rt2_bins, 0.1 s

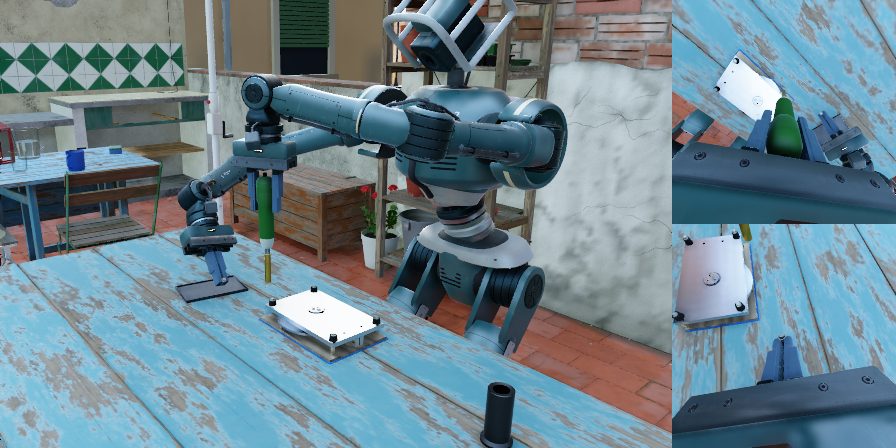R 529 -201 75, 12 68 -72, 99 -1 15, 3. L 506 -52 269, 1 1 -100, 49 -87 -1, 34. Base. Camera 1112 856 567, -62 -72 -30, -76 65 1

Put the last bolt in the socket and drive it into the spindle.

0 125 144 132 157 130 124 255 130 127 129 128 128 128 255 128 128 128
